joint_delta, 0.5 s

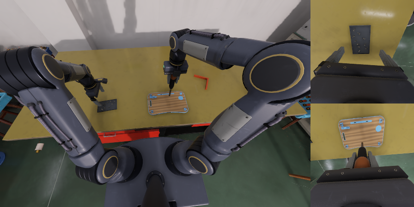R joints -36 21 -21 93 -13 73 21, 440 -139 278, 0 0 -100, 0 -100 0, 34. L joints -14 33 -37 96 1 51 72, 471 331 129, -1 0 -100, -100 0 1, 110. Torso joints 481. Base. Camera 40 -6 718, 51 -5 -86, -9 -100 0

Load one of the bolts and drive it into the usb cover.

R499500500499499502501490 L534503544506474480370442 B500500500
